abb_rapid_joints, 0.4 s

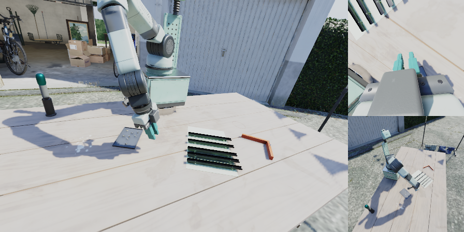R joints 56 56 33 109 -19 35 -56, 379 -188 89, -4 35 -94, 64 -71 -29, 17. Camera 861 -373 451, -77 43 -47, 43 90 11
MoveAbsJ [56.4,55.8,32.8,109.3,-19.4,35.3,-56.3], vmax, fine, tool0;
g_MoveTo 16.8;

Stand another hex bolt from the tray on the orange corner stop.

MoveAbsJ [59.3,49.0,25.6,122.6,-37.4,22.2,-69.5], vmax, fine, tool0;
